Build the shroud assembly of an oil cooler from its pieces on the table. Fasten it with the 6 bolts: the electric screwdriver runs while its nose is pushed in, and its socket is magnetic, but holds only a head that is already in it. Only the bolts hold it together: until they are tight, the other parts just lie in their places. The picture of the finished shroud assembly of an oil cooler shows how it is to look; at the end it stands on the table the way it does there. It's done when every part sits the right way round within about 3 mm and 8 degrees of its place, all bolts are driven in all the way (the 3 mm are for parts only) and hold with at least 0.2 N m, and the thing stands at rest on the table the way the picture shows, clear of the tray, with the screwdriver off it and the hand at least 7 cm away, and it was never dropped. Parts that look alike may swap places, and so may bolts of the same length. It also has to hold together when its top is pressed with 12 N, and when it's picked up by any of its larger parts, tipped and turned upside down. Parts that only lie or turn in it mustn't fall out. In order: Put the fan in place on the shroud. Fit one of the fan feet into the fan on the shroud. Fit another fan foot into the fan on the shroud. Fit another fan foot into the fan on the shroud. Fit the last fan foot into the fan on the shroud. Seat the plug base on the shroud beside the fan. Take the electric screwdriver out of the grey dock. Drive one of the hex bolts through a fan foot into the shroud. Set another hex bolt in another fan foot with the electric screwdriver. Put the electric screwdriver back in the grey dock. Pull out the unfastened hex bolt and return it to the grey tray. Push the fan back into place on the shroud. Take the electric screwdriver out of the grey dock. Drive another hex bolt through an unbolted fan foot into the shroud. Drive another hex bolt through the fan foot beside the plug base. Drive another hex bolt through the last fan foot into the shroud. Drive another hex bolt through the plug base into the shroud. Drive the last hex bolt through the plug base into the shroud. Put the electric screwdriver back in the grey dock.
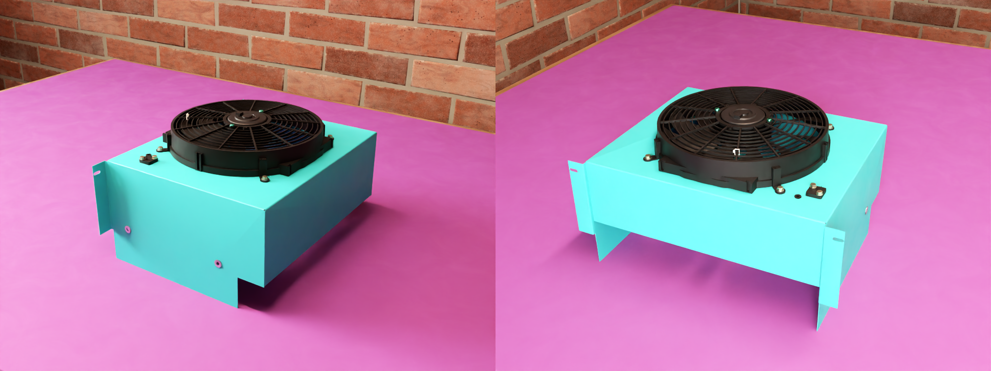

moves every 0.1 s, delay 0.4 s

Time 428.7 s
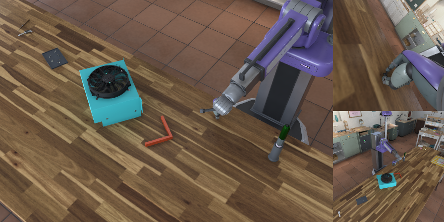C550 R557830517508600501507499600001t515535622i516565623m507536587r491531578l482532570e571773506

Rt500507498m500498496r500499496l501499497
Rt501507498i501495499m500499496r500499496l501500497
Rm500499496r500499496l501500498
R500499501i501494499r500499496l501500498
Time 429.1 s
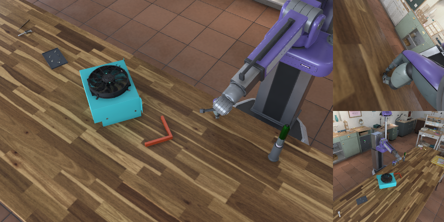C550 R557830517508600501507499600000t515536621i516563622m507534582r492530574l483531566e571773506

R500495501m500500497l500501498
R500491501r500500497
R500487500m500500498
R500485500m500500498r500501498
R500490501
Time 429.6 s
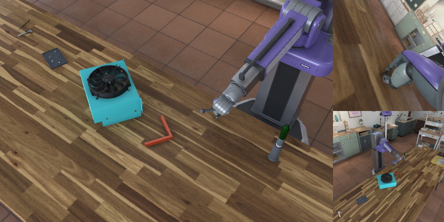C550 R557830517508600501507499600000t515537621i516564623m507532577r492528570l483530562e571772506

R500496501r500501498
hold
hold
hold
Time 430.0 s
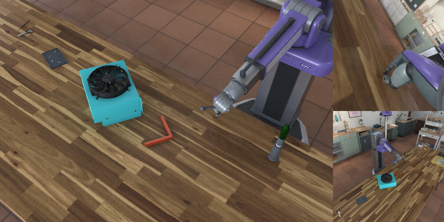C550 R557825517508600501507499600000t515537621i516564622m507533574r492529568l483531560e572768506

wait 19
R498496501501496501500
R495493502502490502500
R492491504503485503500
R490490505504482503500t502506498
R487489506505481503500
